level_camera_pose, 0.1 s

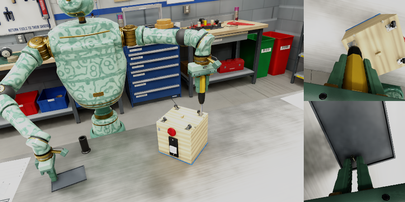R -506 713 710, 0 100 0, 29 0 -96, 10. L 181 413 872, -1 100 1, -96 0 -26, 28. Base. Camera 730, -4 46 89, 100 9 0
R374678428500600500529500404010 L545603468499600501404500474028 B500500500

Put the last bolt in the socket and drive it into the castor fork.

R374678427500600500529500404010 L545604468499600501404500474000
